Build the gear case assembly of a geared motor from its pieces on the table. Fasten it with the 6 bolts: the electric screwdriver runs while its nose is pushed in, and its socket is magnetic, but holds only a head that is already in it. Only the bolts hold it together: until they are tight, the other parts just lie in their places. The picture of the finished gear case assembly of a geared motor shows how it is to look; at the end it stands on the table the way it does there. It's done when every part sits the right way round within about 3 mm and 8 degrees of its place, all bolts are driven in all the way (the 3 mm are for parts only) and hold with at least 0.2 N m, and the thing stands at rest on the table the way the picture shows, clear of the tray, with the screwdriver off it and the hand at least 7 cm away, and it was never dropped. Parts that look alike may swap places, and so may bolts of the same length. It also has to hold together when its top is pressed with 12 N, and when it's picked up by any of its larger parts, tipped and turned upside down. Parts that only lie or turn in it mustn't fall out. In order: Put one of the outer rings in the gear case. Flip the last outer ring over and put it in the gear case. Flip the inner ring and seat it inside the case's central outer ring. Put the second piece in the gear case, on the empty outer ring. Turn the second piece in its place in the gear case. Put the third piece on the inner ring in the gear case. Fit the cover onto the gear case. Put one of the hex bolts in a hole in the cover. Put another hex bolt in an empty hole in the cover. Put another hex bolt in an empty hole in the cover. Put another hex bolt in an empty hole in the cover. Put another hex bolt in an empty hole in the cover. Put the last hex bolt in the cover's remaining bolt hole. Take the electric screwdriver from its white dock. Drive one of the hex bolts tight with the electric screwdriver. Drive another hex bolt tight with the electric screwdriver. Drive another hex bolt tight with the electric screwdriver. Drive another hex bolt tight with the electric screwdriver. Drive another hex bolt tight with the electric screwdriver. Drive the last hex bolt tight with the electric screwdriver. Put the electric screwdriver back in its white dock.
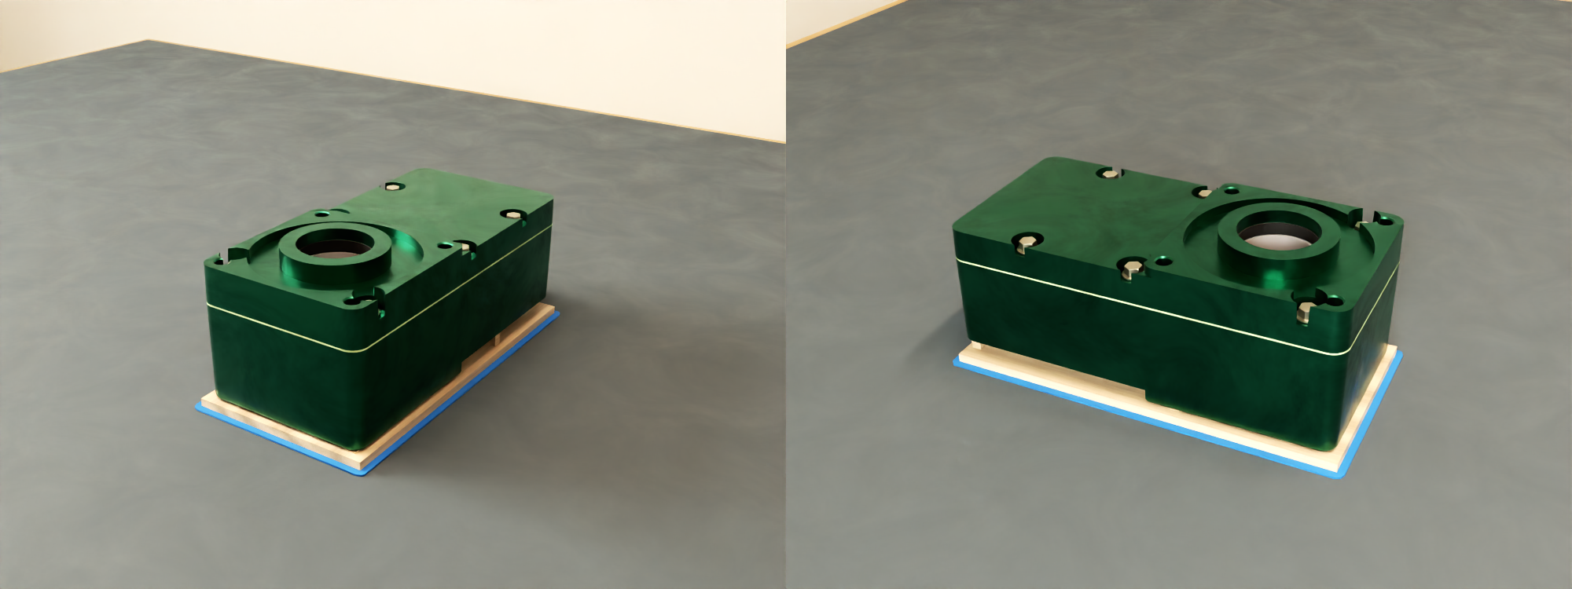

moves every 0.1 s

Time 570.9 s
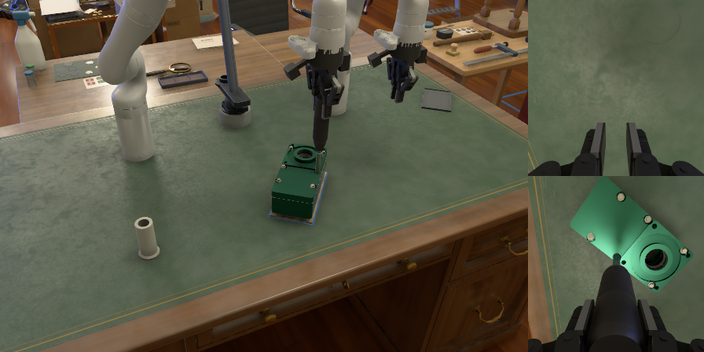C537 R535641505500600499460501592035e459550524 L590656547500600499475501597017e581534614

hold
R499505500
R499505501
hold
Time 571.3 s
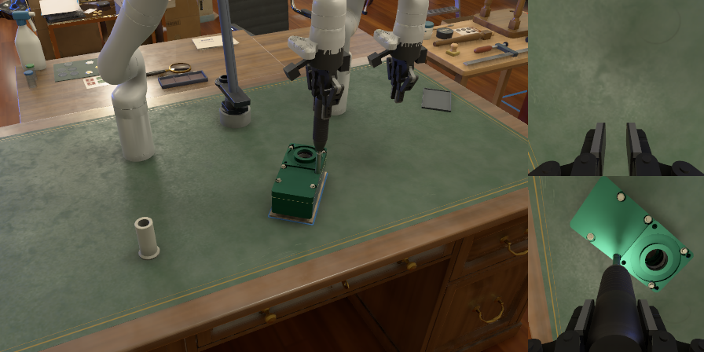C537 R535642505500600499460501592035e459550524 L590656547500600499475501597017e581534614

hold
R499505500
hold
hold
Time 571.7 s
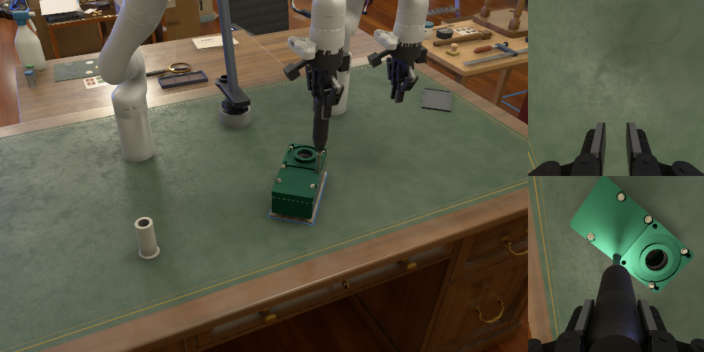C537 R535642505500600499459501591035e459550524 L590656547500600499475501597017e581534614

hold
hold
hold
hold
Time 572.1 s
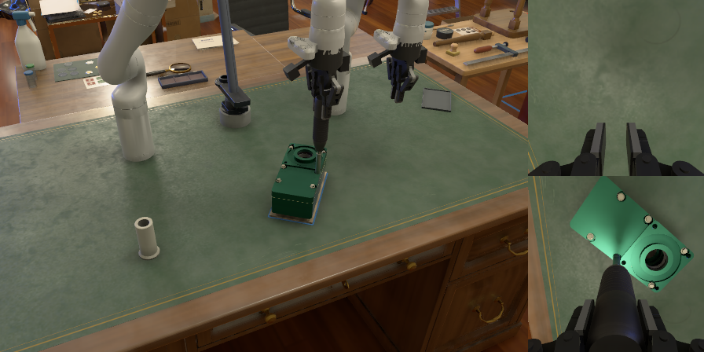C537 R535642505500600499460501592035e459550524 L590656548500600499475501597017e581534614

hold
hold
hold
hold
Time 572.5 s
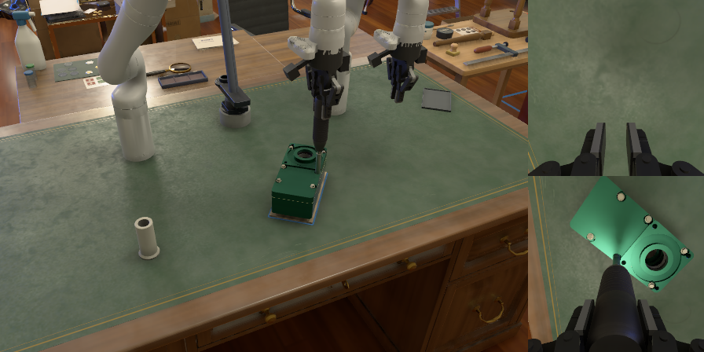C537 R535642505500600499460501592035e459550524 L590656548500600499475501597017e581534614

R500502500
R500497500
R497489501
R489477503
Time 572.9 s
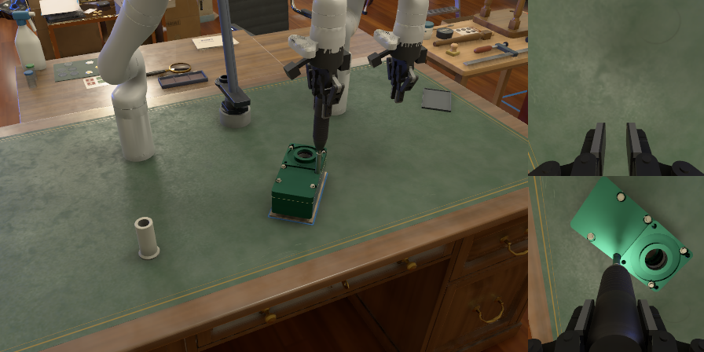C537 R535641505501600499460501592035e459549524 L590656547500600499475501597017e581534614

R477466505
R463472508
R452484509
R456491508
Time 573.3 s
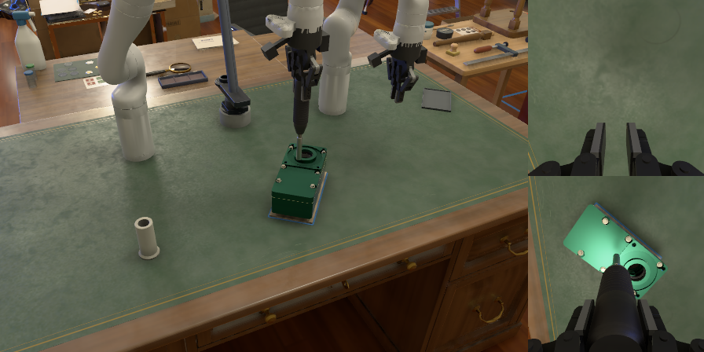C537 R521631508500600499460501592035e445541529 L590656547500600499475501597017e581534614

R468493506
R482499504
R493503501
R499503500
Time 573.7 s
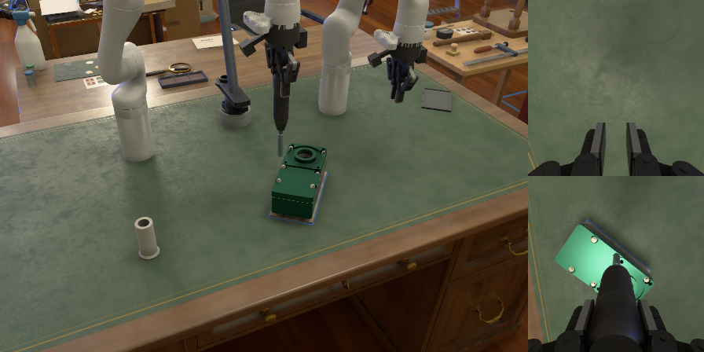C537 R512630509500600499460501592035e437538532 L590656547500600499475501597017e581534614

hold
hold
hold
R500498500
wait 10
R501500501
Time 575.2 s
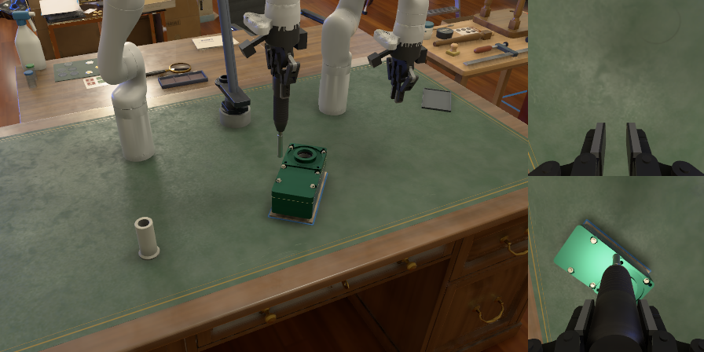C537 R512631509500600499460501592035e437538532 L590656547500600499475501597017e581534614

R504505502
R507510503
R506513503
R503512502
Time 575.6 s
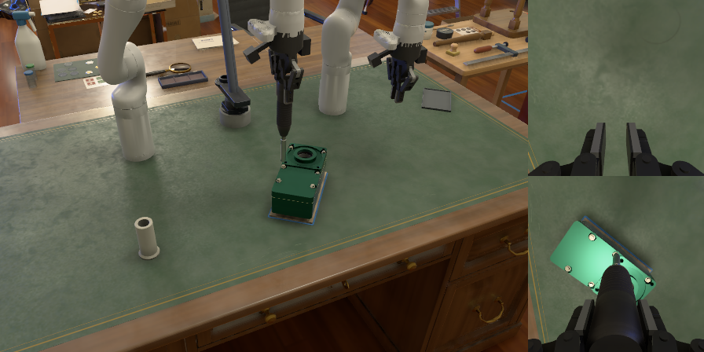C537 R514635510500600499460501592035e440539531 L590656547500600499475501597017e581534614

R501510501
R500506500
R500503500
R500503500
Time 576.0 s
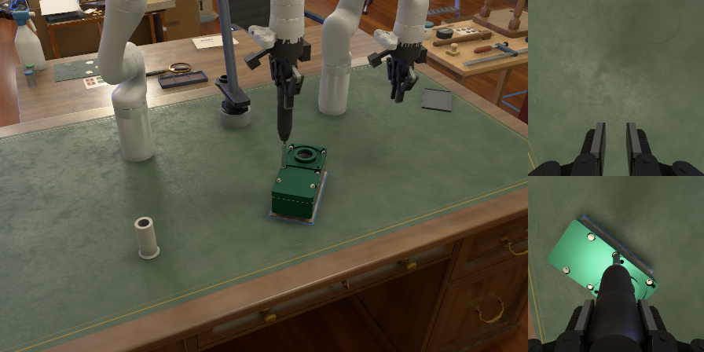C537 R514638510500600499460501592035e440539531 L590656547500600499475501597017e581534614

R500502500
R500503500
R500504500
R500505500
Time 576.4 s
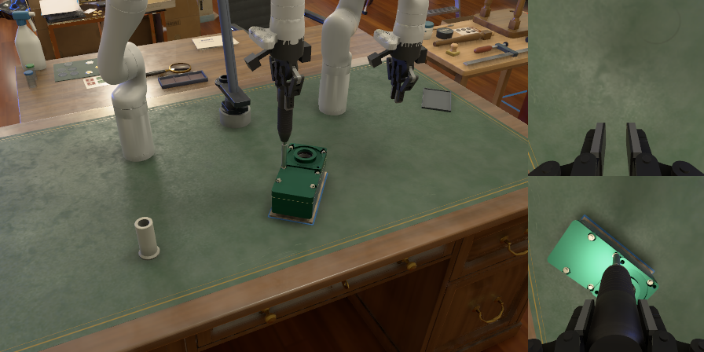C537 R514639510500600499460501592035e441539531 L590656547500600499475501597017e581534614

R499506500
R499508500
R500508501
R500505500
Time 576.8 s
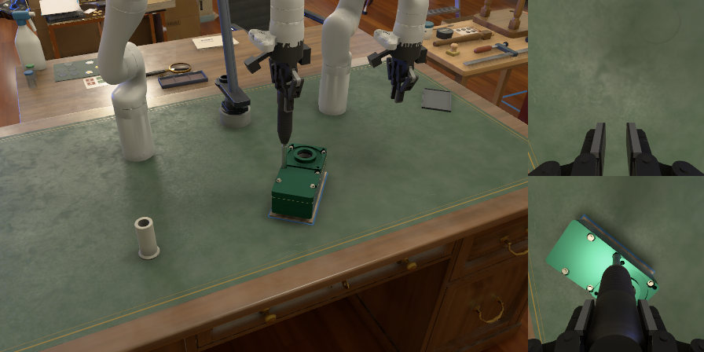C537 R514640510500600499460501592035e441539531 L590656547500600499475501597017e581534614

R500505500
hold
hold
hold
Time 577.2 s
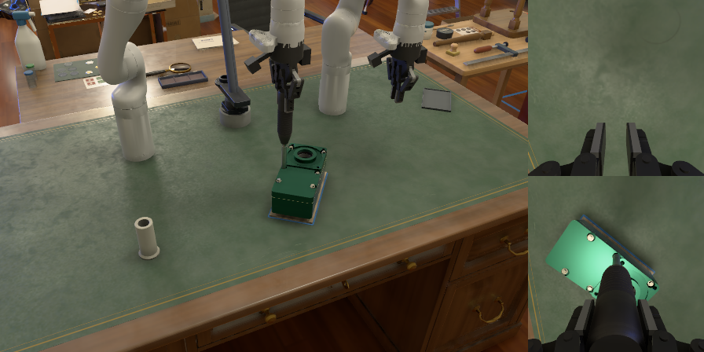C537 R514640510500600499460501592035e441539531 L590656547500600499475501597017e581534614

hold
R500505500
hold
hold
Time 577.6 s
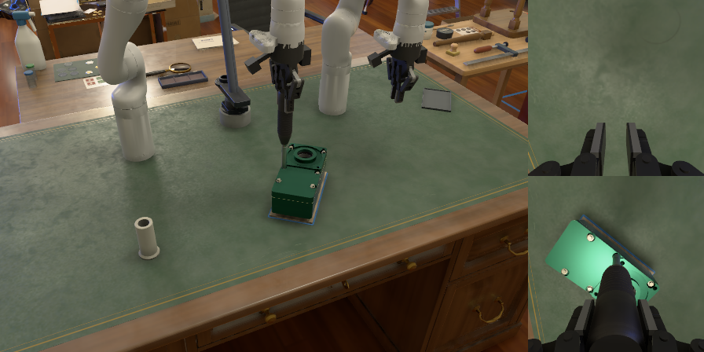C537 R514641510500600499460501592035e441539530 L590656547500600499475501597017e581534614

hold
R499504500
hold
R499504500
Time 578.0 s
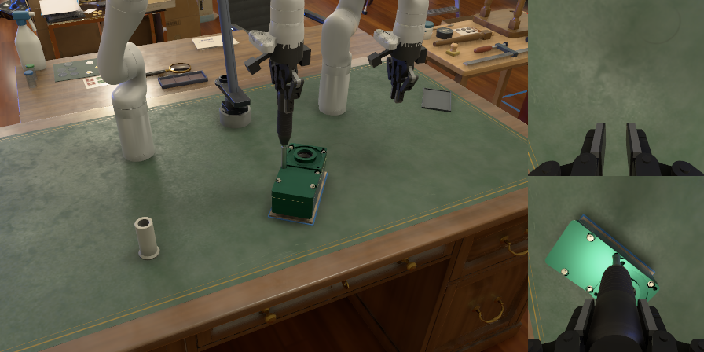C537 R514641510500600499460501592035e441539531 L590656547500600499475501597017e581534614

R500505500
hold
R500505500
hold
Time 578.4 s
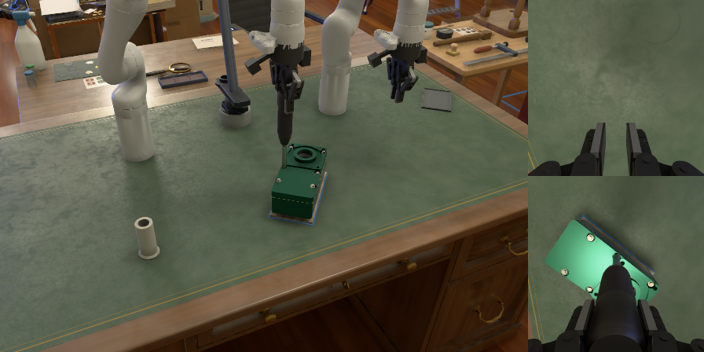C537 R514641510500600499460501592035e441539530 L590656547500600499475501597017e581534614

hold
hold
R500505500
hold
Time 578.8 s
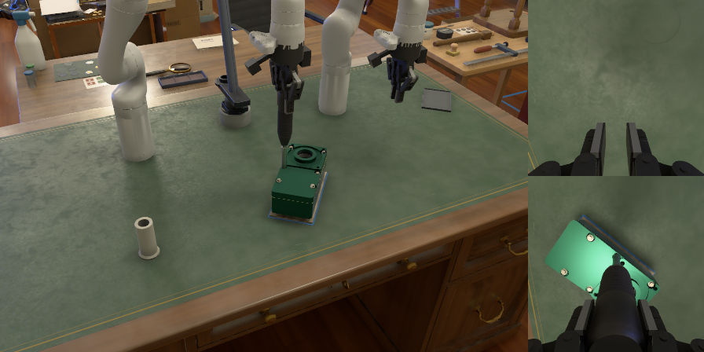C537 R514641510500600499460501592035e441539530 L590656547500600499475501597017e581534614

hold
R499504500
hold
hold
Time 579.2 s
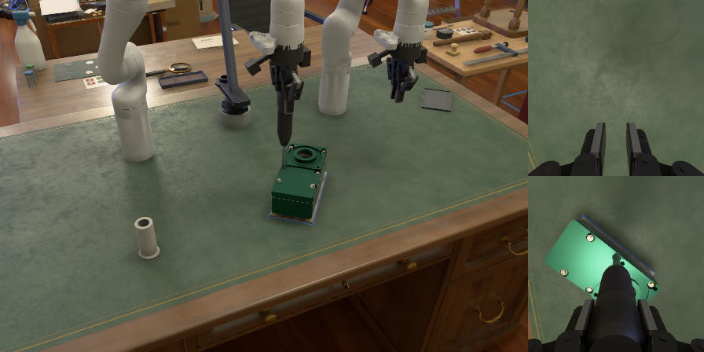C537 R514642510500600499460501592035e441539530 L590656547500600499475501597017e581534614

hold
R499505500
hold
hold
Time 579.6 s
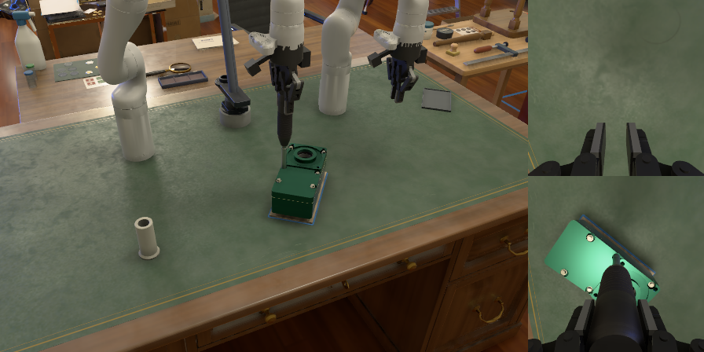C537 R514642510500600499460501592035e441539530 L590656547500600499475501597017e581534614

R500504500
hold
hold
R500504500
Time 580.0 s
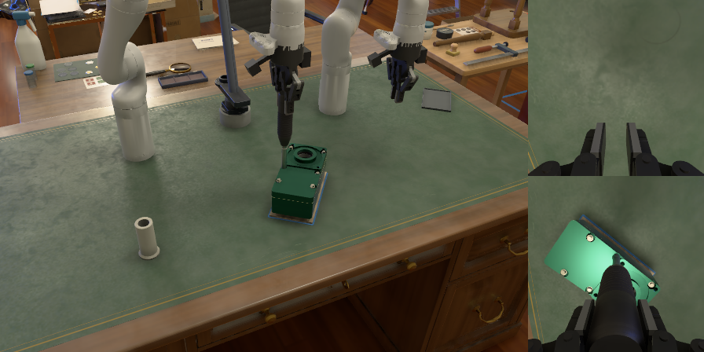C537 R514642510500600499459500591035e442539530 L590656547500600499475501597017e581534614

hold
hold
R499504500
R500505500500500500500
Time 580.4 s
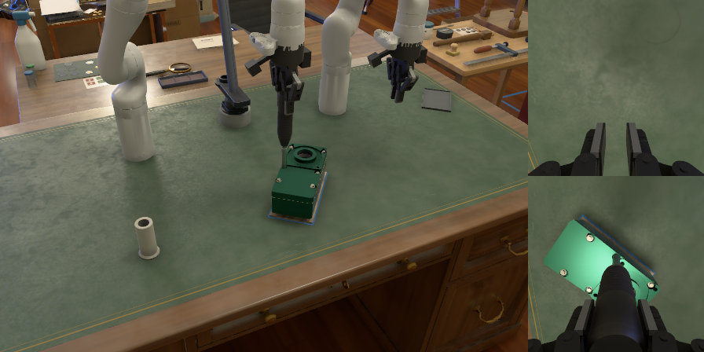C537 R514642510499600499460500591036e442540530 L590656548500600499475501597017e581534614

hold
hold
R499504500
hold
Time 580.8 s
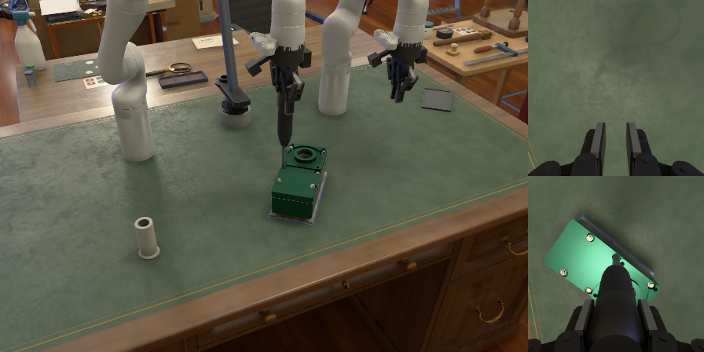C537 R514642510499600499460500591036e442540530 L590656547500600499475501597017e581534614

hold
hold
hold
R500500500
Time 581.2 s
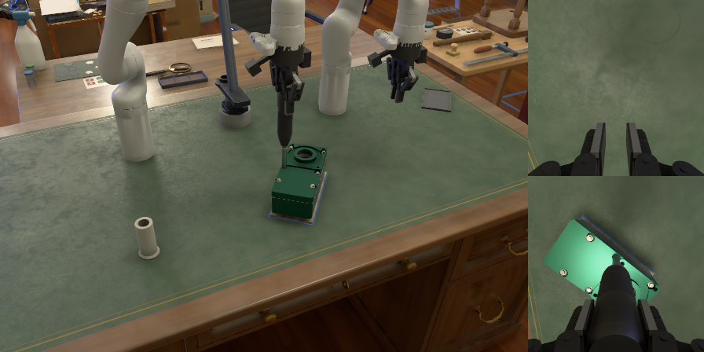C537 R514642510499600499460500591036e442540530 L590656548500600499475501597017e581534614

R500494500
R503484502
R507473506
R521470514
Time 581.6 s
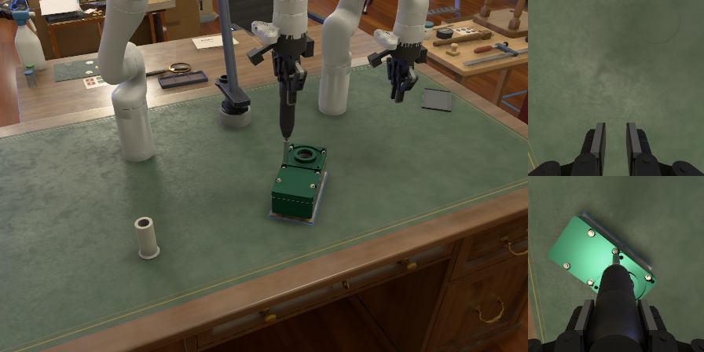C537 R516634512500600499460501592036e441539531 L590656548500600499475501597017e581534614

R534481521
R542490525
R543491524
R536493520
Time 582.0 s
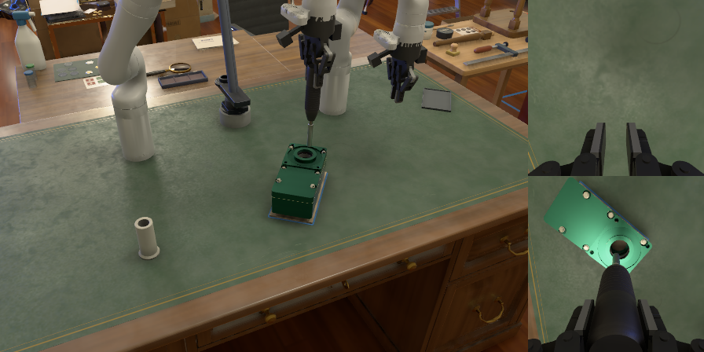C537 R533630522499600499460500592036e454544531 L590656547500600499475501597017e581534614

R527497515
R516501508
R507504504
R502504501
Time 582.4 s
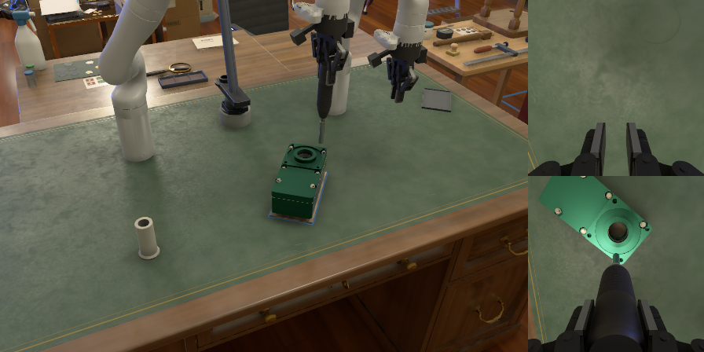C537 R539631525499600499460500591036e461548532 L590656548500600499475501597017e581534614

hold
hold
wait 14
R500500500
R503503501
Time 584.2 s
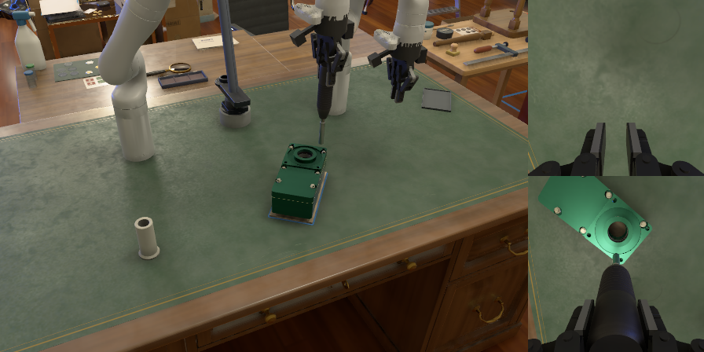C537 R539631525499600499460500591036e461548532 L590656548500600499475501597017e581534614

R506507502
R507511503
R505513502
R503511501
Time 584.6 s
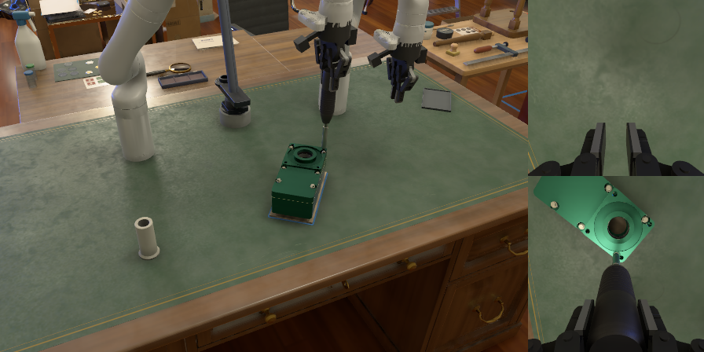C537 R541636526499600499459500591036e464549532 L590656547500600499475501597017e581534614

R501508500
R500504500
R499503500
R499502500
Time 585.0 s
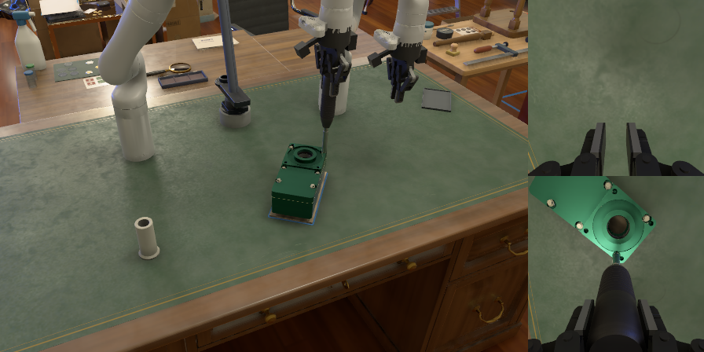C537 R542638526499600499460500591036e464550532 L590656547500600499475501597017e581534614

R499503500
R499504500
R499505500
R499506500
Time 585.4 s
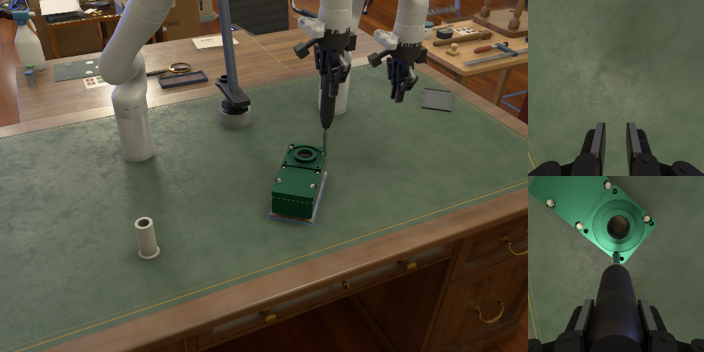C537 R541639526500600499460501591036e463549532 L590656547500600499475501597017e581534614

R499507500
R499506500
R500506500
hold
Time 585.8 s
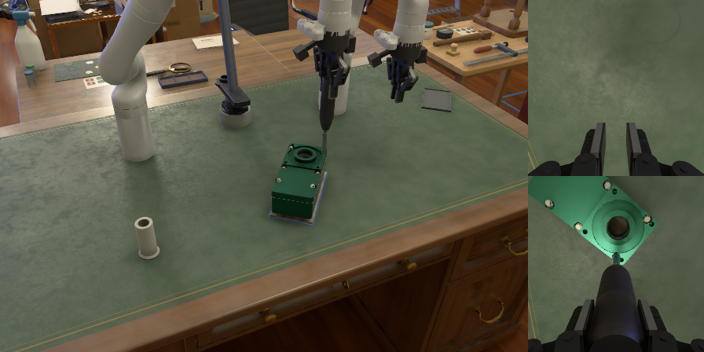C537 R541640526500600499460501591036e464550532 L590656547500600499475501597017e581534614

hold
R499506500
hold
R500505500
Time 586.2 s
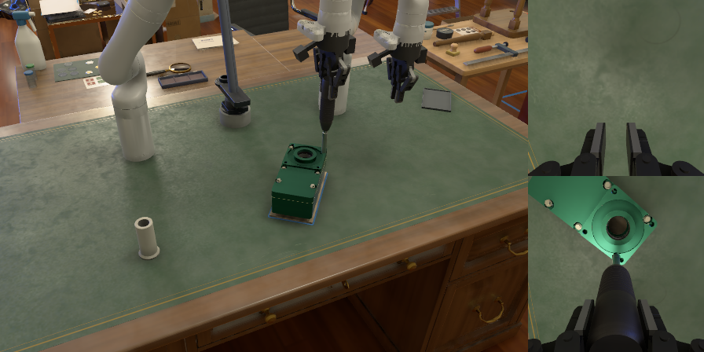C537 R541641526500600499460500591036e463549531 L590656547500600499475501597017e581534614

R500505500
hold
hold
R499505500
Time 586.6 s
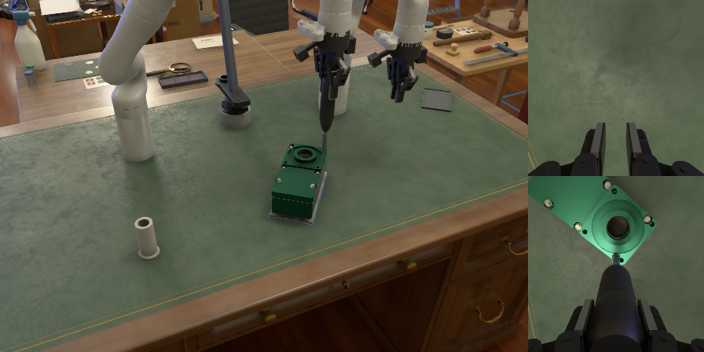C537 R541641526500600499460500591036e464550531 L590656547500600499475501597017e581534614

hold
hold
R499505500
hold
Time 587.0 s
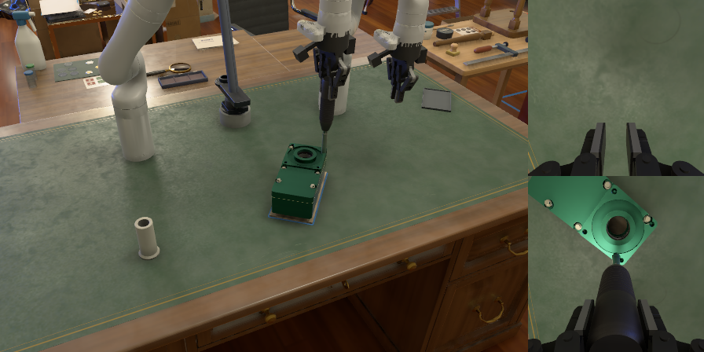C537 R541641526500600499460501591036e463549531 L590656547500600499475501597017e581534614

R500505500
R500505500
hold
hold
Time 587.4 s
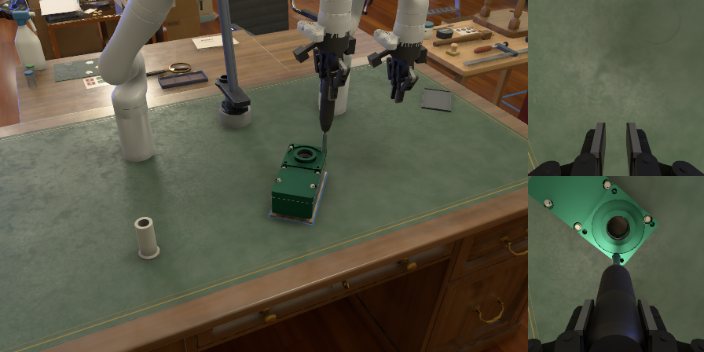C537 R541641526500600499460500591036e464550531 L590656547500600499475501597017e581534614

hold
hold
hold
R499505500
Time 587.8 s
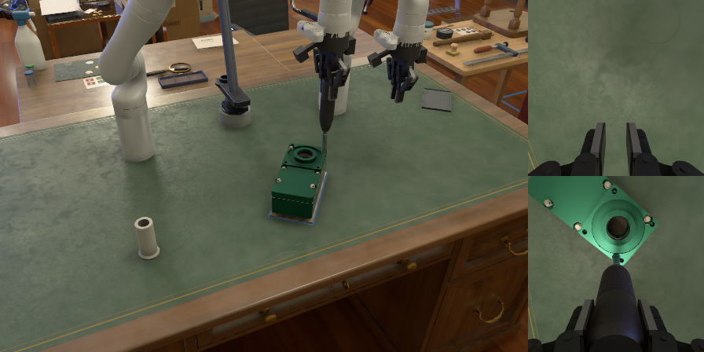C537 R541641526500600499460500591036e464550531 L590656547500600499475501597017e581534614

hold
R499505500
hold
R500505500
